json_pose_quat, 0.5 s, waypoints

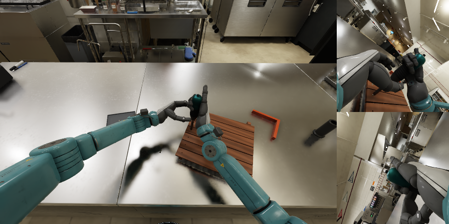R 559 -63 230, 47 79 40, 86 -50 -3, 0, tips 66 96 78, 20 29 81, 5 25 66. L 538 -89 154, -35 -93 7, -94 35 0, 55, tips 15 -12 124, 21 -82 125, 4 -82 125. Base. Head 0 48. Camera 151 0 591, 67 0 -74, 0 -100 0
{"right": {"position": [0.559, -0.063, 0.230], "rotation": [0.423, -0.480, -0.264, -0.722], "gripper": 0.000, "thumb": [0.066, 0.096, 0.078], "index": [0.020, 0.029, 0.081], "middle": [0.005, 0.025, 0.066]}, "left": {"position": [0.538, -0.089, 0.154], "rotation": [0.600, 0.389, -0.561, 0.417], "gripper": 0.055, "thumb": [0.015, -0.012, 0.124], "index": [0.021, -0.082, 0.125], "middle": [0.004, -0.082, 0.125]}, "base": [0.000, 0.000, 0.000], "head": [-0.001, 0.839]}

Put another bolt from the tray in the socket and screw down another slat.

{"right": {"position": [0.559, -0.062, 0.230], "rotation": [0.422, -0.482, -0.265, -0.721], "thumb": [0.065, 0.096, 0.080], "index": [0.021, 0.030, 0.070], "middle": [0.005, 0.029, 0.060]}, "left": {"position": [0.533, -0.101, 0.154], "rotation": [0.599, 0.389, -0.561, 0.417], "gripper": 0.038, "thumb": [0.015, -0.021, 0.124], "index": [0.021, -0.073, 0.125], "middle": [0.004, -0.073, 0.125]}}
